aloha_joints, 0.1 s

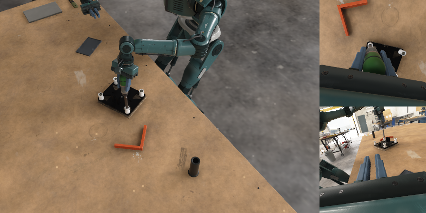R joints 26 63 -34 74 -21 85 -102, 441 -311 161, 9 100 0, 100 -9 0, 13. L joints 96 43 -88 73 -100 88 55, 606 312 219, 24 11 -96, 43 -90 0, 33. Torso joints 344. Base. Camera 987 1182 1256, -34 -52 -78, -83 55 0
[1.673, 0.743, -1.542, 1.273, -1.742, 1.543, 0.966, 0.30, 0.450, 1.095, -0.600, 1.287, -0.364, 1.488, -1.780, 0.11, 0.344, 0.000, 0.000, 0.000]

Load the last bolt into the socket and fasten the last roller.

[1.672, 0.746, -1.541, 1.279, -1.741, 1.541, 0.970, 0.00, 0.450, 1.095, -0.600, 1.287, -0.365, 1.488, -1.780, 0.11, 0.344, 0.000, 0.000, 0.000]
